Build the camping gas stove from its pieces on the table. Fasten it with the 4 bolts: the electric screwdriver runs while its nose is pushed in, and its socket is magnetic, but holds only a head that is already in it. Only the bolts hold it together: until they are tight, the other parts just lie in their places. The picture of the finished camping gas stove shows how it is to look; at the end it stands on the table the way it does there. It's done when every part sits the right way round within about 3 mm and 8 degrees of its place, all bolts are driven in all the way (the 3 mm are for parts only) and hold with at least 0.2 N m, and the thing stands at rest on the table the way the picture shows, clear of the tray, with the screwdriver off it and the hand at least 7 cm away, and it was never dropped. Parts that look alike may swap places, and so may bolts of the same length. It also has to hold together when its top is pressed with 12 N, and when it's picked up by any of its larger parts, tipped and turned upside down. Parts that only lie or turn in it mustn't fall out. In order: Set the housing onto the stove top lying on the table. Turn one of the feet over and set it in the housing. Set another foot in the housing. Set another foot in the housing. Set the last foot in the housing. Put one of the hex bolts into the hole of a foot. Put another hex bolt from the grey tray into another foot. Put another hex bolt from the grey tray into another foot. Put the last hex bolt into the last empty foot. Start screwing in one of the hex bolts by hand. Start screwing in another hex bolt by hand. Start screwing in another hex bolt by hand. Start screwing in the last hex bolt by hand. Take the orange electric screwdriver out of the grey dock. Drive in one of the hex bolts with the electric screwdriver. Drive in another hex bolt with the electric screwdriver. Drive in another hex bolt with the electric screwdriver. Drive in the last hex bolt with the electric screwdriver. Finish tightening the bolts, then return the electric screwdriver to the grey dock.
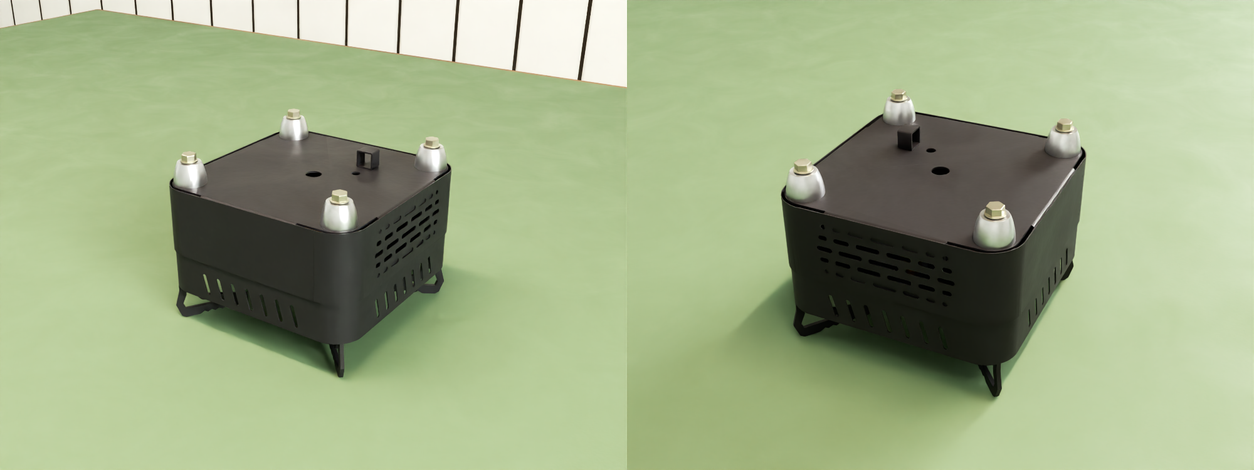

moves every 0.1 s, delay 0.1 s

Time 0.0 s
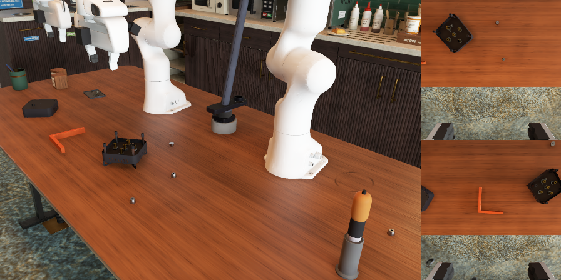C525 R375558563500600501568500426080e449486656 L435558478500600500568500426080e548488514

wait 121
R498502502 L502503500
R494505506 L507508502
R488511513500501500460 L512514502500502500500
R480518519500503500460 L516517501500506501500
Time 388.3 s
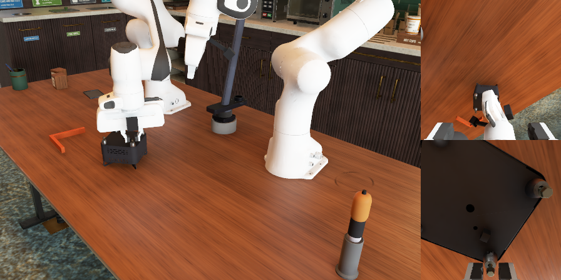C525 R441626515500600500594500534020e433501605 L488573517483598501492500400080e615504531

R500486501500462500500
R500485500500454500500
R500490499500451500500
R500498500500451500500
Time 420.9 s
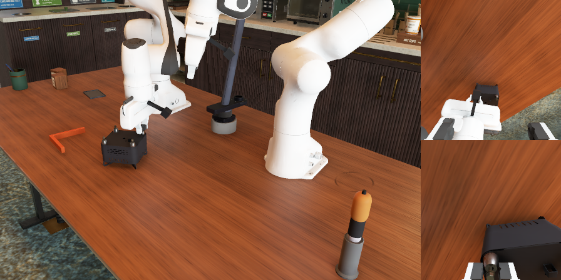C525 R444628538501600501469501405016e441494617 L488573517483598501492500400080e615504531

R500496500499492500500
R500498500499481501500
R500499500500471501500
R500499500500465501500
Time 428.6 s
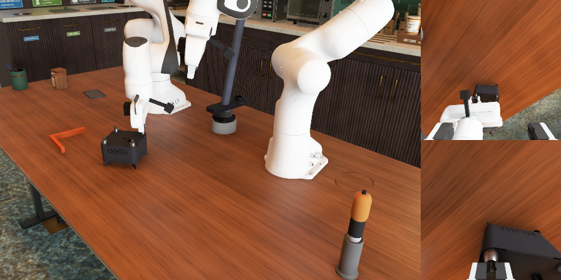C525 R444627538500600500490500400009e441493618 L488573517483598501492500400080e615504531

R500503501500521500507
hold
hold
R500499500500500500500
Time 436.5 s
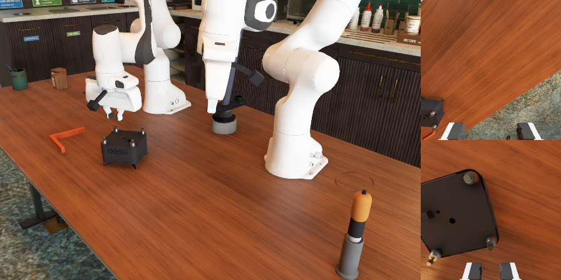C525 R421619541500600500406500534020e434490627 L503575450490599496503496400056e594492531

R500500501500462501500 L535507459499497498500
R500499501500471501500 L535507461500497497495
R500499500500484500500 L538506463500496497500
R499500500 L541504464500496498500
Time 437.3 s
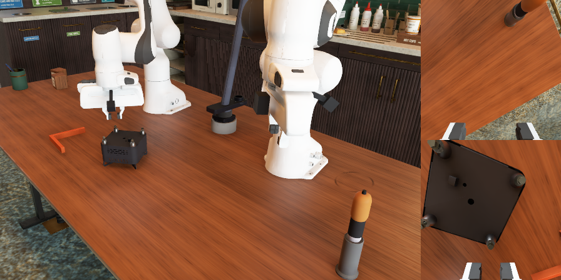C525 R421619542500600500402500480020e434490627 L537579419496600497511497401054e586489524

L549508480501496498500
L550508483501496498500
L550508484501497498500
L549510485501497498500
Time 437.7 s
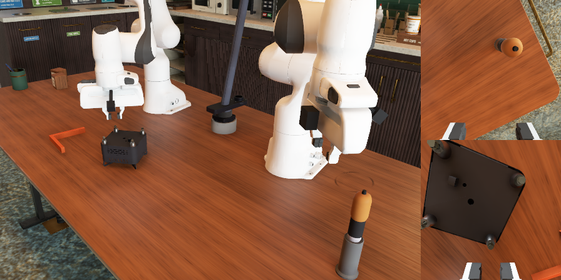C525 R421619542500600500402500480020e434490627 L561583410499600499516500401054e584488519

L542511486
L532512489
L520511493
L510509496
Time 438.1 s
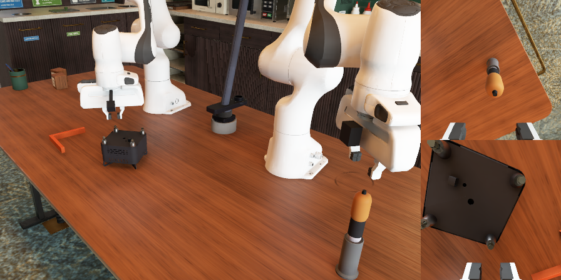C525 R421619542500600500402500480020e434490627 L575588406499600500518500402054e581488515

L503505498
hold
L500500500
hold
hold
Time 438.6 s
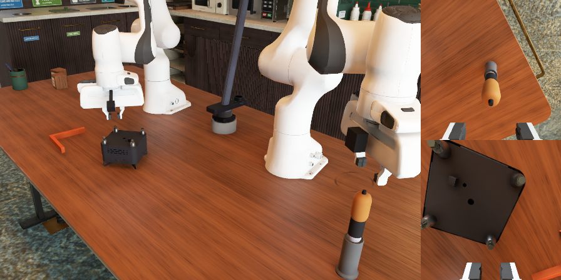C525 R421619542500600500402500480020e434490627 L576589405500600500518500402054e580488513

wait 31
R500501500501499500500
R501505499503499501500
R501508498505500501500
R500509497507500501500
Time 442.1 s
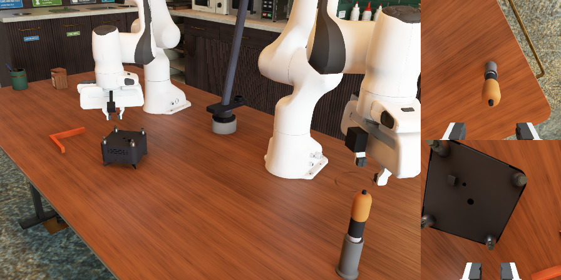C525 R421621541499600503402500480020e432491625 L576589405500600500518500402054e580488513

R500509498508500501500
R500509499506500501500
R499507499504500501500e489505492
R500506499
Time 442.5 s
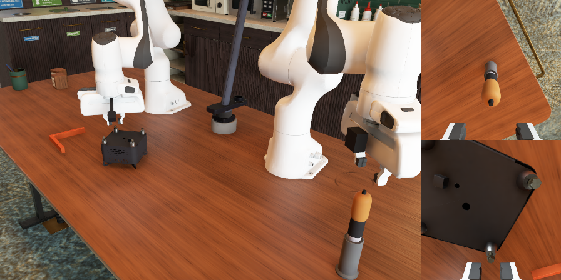C525 R421624541498599512402500480020e429493621 L576589405500600500518500402054e580488513

R501504499
R501503500
R500502500
R500502500
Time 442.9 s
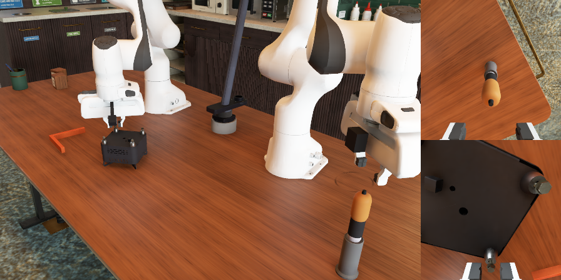C525 R421626540497599514402500480020e426494619 L576589405500600500518500402054e580488513

hold
hold
R500500500501500500497
hold
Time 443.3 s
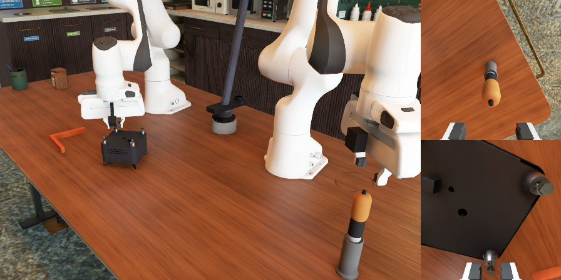C525 R421626540497599514402500480020e426495619 L576589405500600500518500402054e580488513

R501500500500500500497
hold
R500500500500500500497
hold
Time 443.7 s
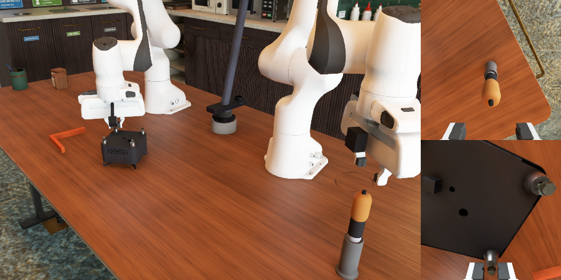C525 R422626540497599514402500480011e426495619 L576589405500600500518500402054e580488513

R500500500500500500497
hold
hold
hold
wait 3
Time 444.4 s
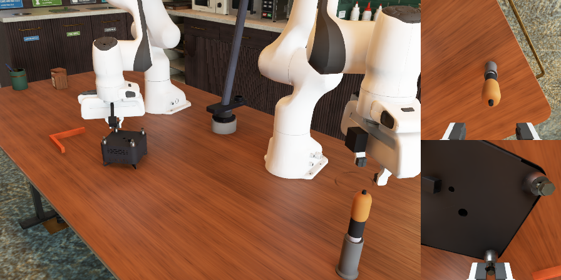C525 R422626540497599514402500480008e426495619 L576589405500600500518500402054e580488513

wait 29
R500501500498500500500
R500502500495500499500
R500503501492500498500
R500502501490500497500
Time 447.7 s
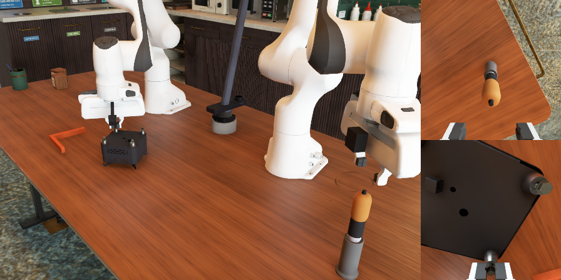C525 R422627540499600508402500480009e426494620 L576589405500600500518500402054e580488513

R499502502492504498500
R499502501496515499500
R500502501499526500500
R500502501500534500500
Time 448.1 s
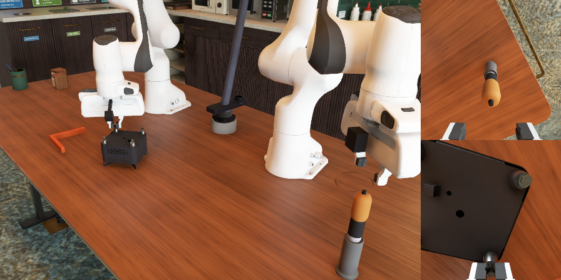C525 R421627541501600500400501500009e427493621 L576589405500600500518500402054e580488513

R500502501500537500500
R500502501500538500500
R500502501500538500500
R499502501500538499500
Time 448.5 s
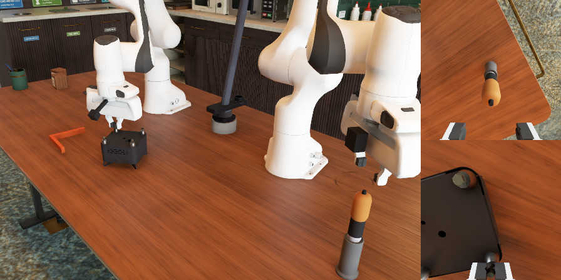C525 R421627541500600499416500554008e429493621 L576589405500600500518500402054e580488513

R500502502501538499500
R500503502501538500500
R500503501500538500500
R500502501500538500500
